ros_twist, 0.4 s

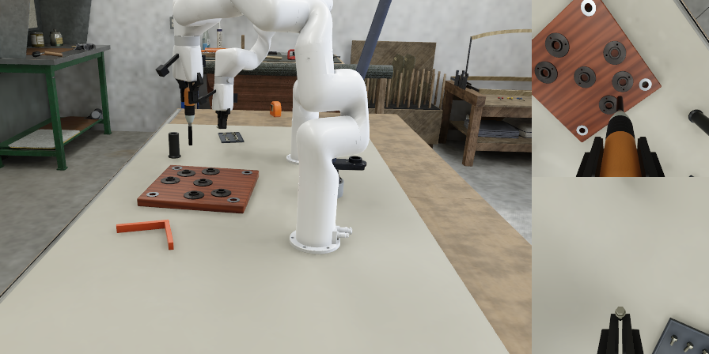R 379 -466 104, 3 22 -98, 55 -82 -17, 3. L 436 -79 285, 0 -2 -100, 73 -69 1, 31. Camera 164 1414 565, 2 -94 -34, -100 -3 2

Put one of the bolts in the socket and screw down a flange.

right_twist: {linear: {x: 0.010, y: 0.197, z: 0.024}, angular: {x: 0.42, y: -0.44, z: 0.39}}
right_gripper: {position: 0.000}
left_twist: {linear: {x: -0.045, y: -0.013, z: 0.053}, angular: {x: 0.00, y: -0.01, z: -0.70}}
left_gripper: {position: 0.020}
